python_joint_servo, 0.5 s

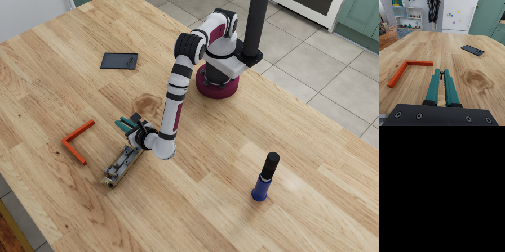R joints -23 64 83 -91 101 -61, 427 -45 91, 1 -93 -36, -100 0 -2, 11. Camera 710 585 940, -41 -43 -80, -72 69 0
arm.servo_j([-0.401, 1.113, 1.445, -1.587, 1.771, -1.064])
arm.gripper.move(0.011)

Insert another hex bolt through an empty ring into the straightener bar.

arm.servo_j([-0.560, 1.397, 1.045, -1.879, 2.103, -1.371])
arm.gripper.move(0.007)
